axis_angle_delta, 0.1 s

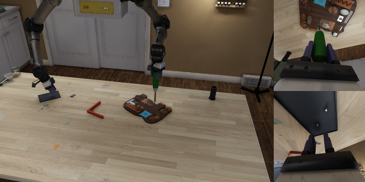R 140 -368 810, -16 30 -94, -89 -46 0, 26. L 112 374 1002, 1 0 -100, -46 -89 0, 37. Base. Camera 1520 552 1780, -83 -18 -53, -21 98 0

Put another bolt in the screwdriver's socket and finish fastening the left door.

right position: 0.0 0.0 0.0
left position: 0.0 0.0 0.1; gripper: 0.0
